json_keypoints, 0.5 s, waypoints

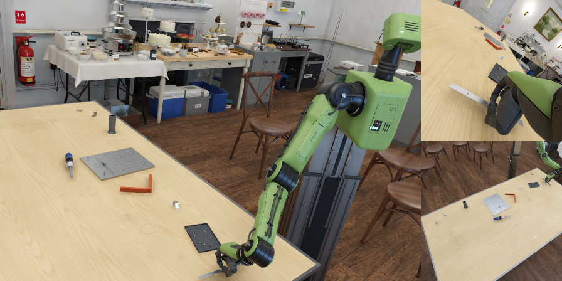R 323 -511 779, -12 -6 -99, -93 -34 13, 0, tips 18 36 106, 20 54 108, 6 45 62, -10 43 55. Base. Camera 1252 -797 1657, -90 17 -40, 12 98 15
{"arm": {"points": [337.4, -504.3, 897.8, 332.1, -507.7, 777.5, 313.5, -514.4, 780.2], "thumb": [17.9, 35.5, 106.0], "index": [20.1, 53.9, 107.8], "middle": [6.3, 45.1, 62.4], "ring": [-10.0, 42.9, 55.5]}, "base": [0.0, 0.0, 0.000]}

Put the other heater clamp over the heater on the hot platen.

{"arm": {"points": [338.2, -505.0, 899.6, 332.6, -507.8, 779.4, 314.0, -514.5, 782.1], "thumb": [19.9, 42.5, 103.0], "index": [20.6, 47.0, 103.8], "middle": [6.3, 44.9, 62.5], "ring": [-9.9, 42.5, 56.1]}, "base": [-0.1, 0.0, -0.001]}
